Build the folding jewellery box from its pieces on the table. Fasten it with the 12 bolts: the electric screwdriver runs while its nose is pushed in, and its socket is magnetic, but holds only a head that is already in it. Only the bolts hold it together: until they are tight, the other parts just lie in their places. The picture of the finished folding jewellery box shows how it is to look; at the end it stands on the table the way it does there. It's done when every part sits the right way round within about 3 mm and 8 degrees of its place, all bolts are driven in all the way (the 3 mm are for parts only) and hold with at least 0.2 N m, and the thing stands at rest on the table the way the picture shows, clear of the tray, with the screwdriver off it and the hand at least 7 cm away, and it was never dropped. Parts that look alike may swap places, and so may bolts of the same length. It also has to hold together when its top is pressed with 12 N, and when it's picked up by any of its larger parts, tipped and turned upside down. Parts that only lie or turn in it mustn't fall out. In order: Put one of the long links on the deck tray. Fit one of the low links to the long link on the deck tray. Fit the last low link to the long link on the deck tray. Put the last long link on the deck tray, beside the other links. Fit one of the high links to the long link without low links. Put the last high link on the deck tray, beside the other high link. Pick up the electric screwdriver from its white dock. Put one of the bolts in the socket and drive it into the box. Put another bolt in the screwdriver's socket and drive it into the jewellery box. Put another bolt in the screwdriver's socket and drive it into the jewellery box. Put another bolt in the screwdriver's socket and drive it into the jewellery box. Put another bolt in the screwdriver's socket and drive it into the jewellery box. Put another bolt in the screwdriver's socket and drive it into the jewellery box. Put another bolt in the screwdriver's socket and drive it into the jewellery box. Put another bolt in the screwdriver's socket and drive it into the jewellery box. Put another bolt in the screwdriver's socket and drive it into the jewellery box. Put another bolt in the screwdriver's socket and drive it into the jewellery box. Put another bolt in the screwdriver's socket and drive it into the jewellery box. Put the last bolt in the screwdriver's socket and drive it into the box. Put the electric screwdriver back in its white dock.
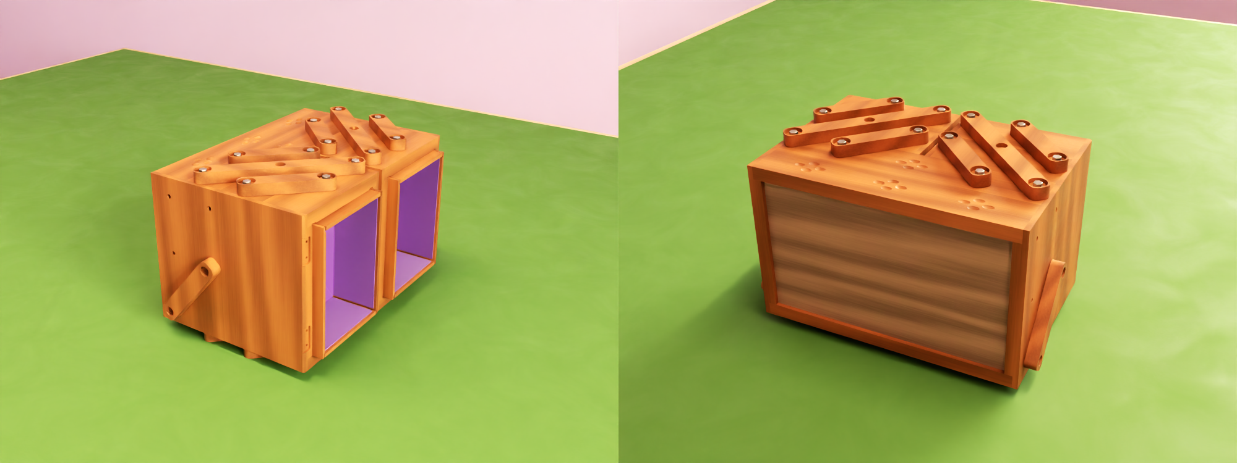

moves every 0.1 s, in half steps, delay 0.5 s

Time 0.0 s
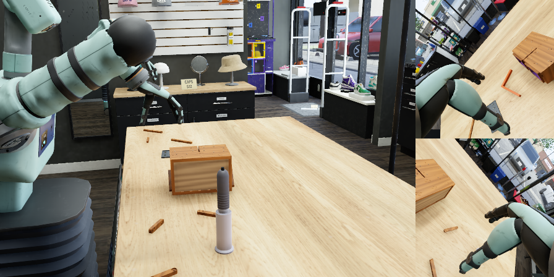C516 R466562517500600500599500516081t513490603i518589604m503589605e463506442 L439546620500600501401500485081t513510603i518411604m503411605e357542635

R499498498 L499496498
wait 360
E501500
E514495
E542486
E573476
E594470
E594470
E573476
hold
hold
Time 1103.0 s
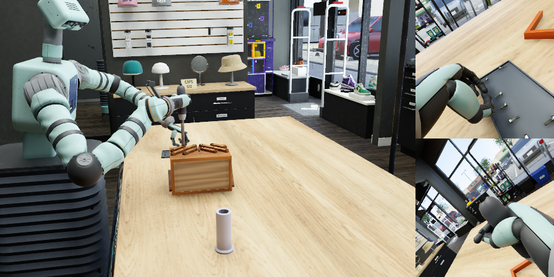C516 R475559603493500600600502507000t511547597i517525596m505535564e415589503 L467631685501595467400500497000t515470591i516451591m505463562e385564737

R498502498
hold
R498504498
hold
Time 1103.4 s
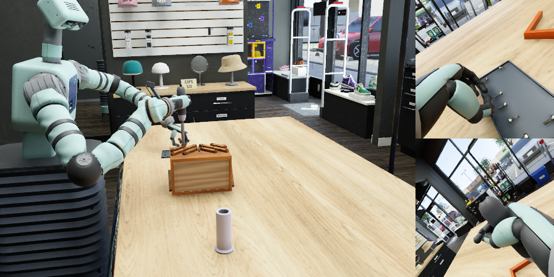C516 R475560603493501600600502507000t511547597i517525596m505535564e415589503 L467631685501595467400500497000t515470591i516451591m505463562e385564737

hold
hold
hold
hold
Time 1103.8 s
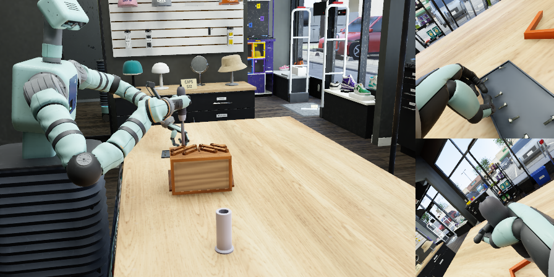C516 R475560603493501600600502507000t511547597i517525596m505535564e415589503 L467631685501595467400500497000t515470591i516451591m505463562e385564737

hold
R498504500
hold
hold
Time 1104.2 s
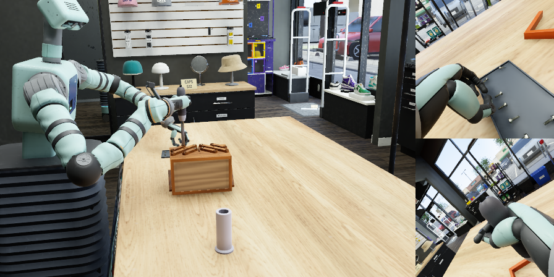C516 R475560603493502600600502507000t511547597i517525596m505535564e415589503 L467631685501595467400500497000t515470591i516451591m505463562e385564737

hold
hold
R500504498
hold
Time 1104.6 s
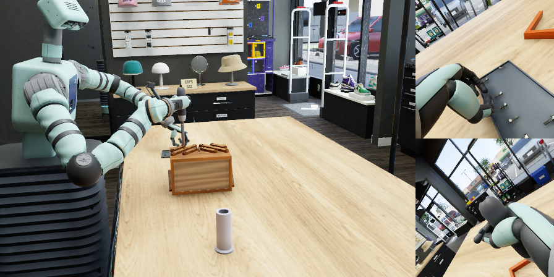C516 R475561603493501600600502507000t511547597i517525596m505535564e415589503 L467631685501595467400500497000t515470591i516451591m505463562e385564737

R498502498
R498502498
hold
hold
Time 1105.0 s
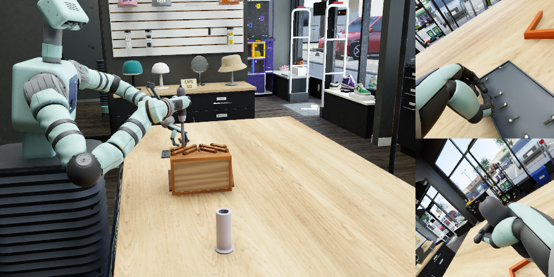C516 R475561603493502600600502507000t511547597i517525596m505535564e415589503 L467631685501595467400500497000t515470591i516451591m505463562e385564737

R498504498
hold
hold
Rt508513493
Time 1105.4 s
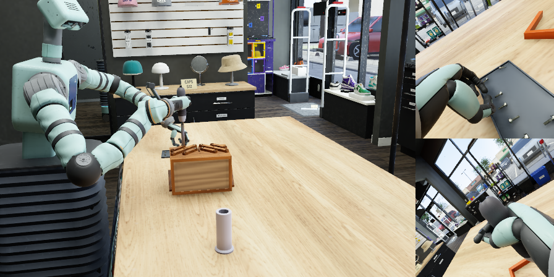C516 R475561603493502600600502507000t511547597i517525596m505535564e415589503 L467631685501595467400500497000t515470591i516451591m505463562e385564737

R500504500
hold
hold
hold
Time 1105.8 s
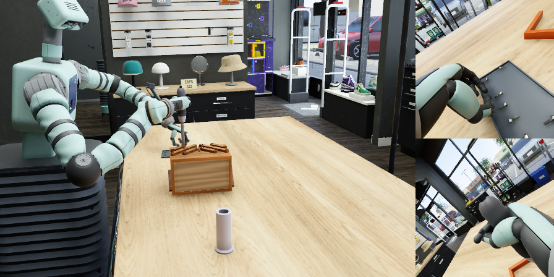C516 R475561603493502600600502507000t511547597i517525596m505535564e414589502 L467631685501595467400500497000t515470591i516451591m505463562e385564737

hold
hold
R498504498
hold
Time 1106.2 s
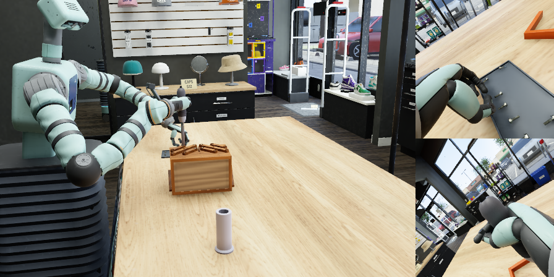C516 R475561603493502600600502507000t511547597i517525596m505535564e414589503 L467631685501595467400500497000t515470591i516451591m505463562e385564737

hold
hold
hold
hold
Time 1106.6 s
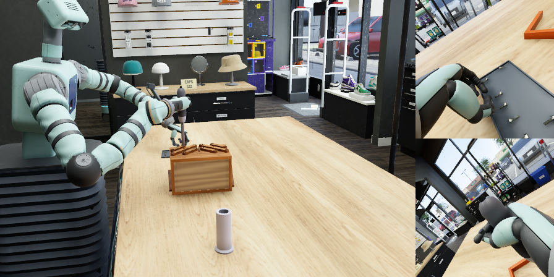C516 R475562603493502600600502507000t511547597i517525596m505535564e414590503 L467631685501595467400500497000t515470591i516451591m505463562e385564737

hold
R500504498
hold
hold
